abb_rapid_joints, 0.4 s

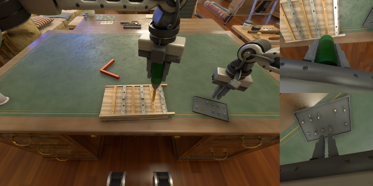R joints 73 65 -81 98 -95 85 -125, 433 -336 61, -3 4 -100, 37 93 2, 9. L joints 107 4 -96 86 -73 87 62, 403 -56 204, 0 0 -100, -31 -95 0, 38. Torso joints 347. Base. Head 0 50. Camera 117 0 456, 64 0 -77, 0 -100 0
T_ROB_R: MoveAbsJ [72.5,65.0,-81.1,98.2,-95.3,84.5,-125.2], vmax, fine, tool0;
T_ROB_R: g_MoveTo 9.0;
T_ROB_L: MoveAbsJ [106.7,4.2,-96.1,85.9,-72.9,86.6,62.0], vmax, fine, tool0;
T_ROB_L: g_MoveTo 37.5;
Set_torso [347.3];
Set_base [0.0,0.0,0.0];
Set_head [-0.1,50.0];

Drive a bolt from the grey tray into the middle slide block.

T_ROB_R: MoveAbsJ [69.8,65.3,-82.6,98.3,-99.5,80.6,-126.2], vmax, fine, tool0;
T_ROB_R: g_MoveTo 9.5;
T_ROB_L: MoveAbsJ [106.7,4.1,-96.1,85.7,-72.8,86.8,62.0], vmax, fine, tool0;
T_ROB_L: g_MoveTo 0.0;
Set_head [0.0,50.0];
